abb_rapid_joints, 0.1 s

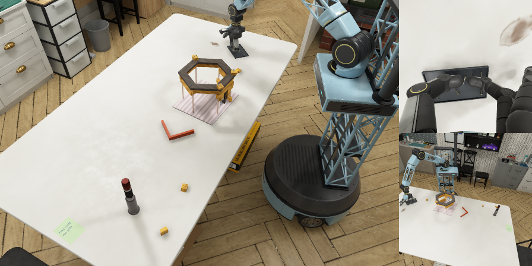R joints 41 54 -3 90 1 33 27, 597 -525 16, 2 -6 -100, 31 -95 6, 9, tips 0 -18 158, 30 125 157, 0 14 160, -30 124 157. Torso joints 504. Base. Camera 581 1306 1154, 9 -67 -73, -99 -13 0
MoveAbsJ [41.4,54.3,-3.2,89.8,1.4,32.8,27.4], vmax, fine, tool0;
g_MoveTo 8.9;
Set_thumb [0.0,-17.7,157.5];
Set_index [30.3,124.7,156.9];
Set_middle [0.0,14.5,159.8];
Set_ring [-30.3,124.4,157.3];
Set_torso [504.4];
Set_base [0.0,0.0,0.0];

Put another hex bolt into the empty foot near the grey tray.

MoveAbsJ [41.3,54.7,-3.3,89.8,1.4,32.3,27.5], vmax, fine, tool0;
Set_thumb [0.0,-17.1,156.7];
Set_index [30.3,124.7,157.0];
Set_middle [0.0,14.8,159.9];
Set_ring [-30.3,124.3,157.4];
Set_base [0.0,-0.1,0.0];
